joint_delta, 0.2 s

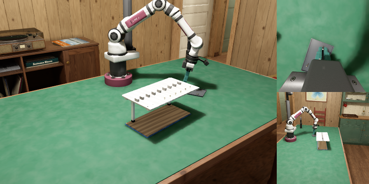R joints -38 49 91 -17 61 159, 316 245 34, -16 -13 -98, -69 73 1, 6. Camera 1231 -710 570, -75 52 -41, 57 82 0

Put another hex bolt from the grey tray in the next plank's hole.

R578464501547557365494
